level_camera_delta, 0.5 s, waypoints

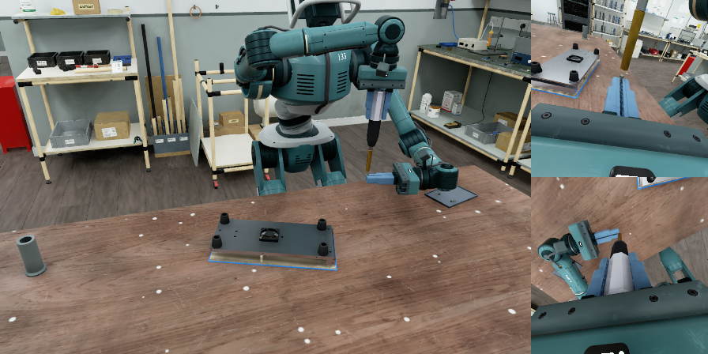R 293 330 986, 0 100 0, -100 0 6, 29. L 304 522 987, -100 5 5, 5 0 100, 2. Base. Camera 656, 0 47 89, 100 -1 0

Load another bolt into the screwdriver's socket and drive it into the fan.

R503508500500500500471 L500500500500500500502
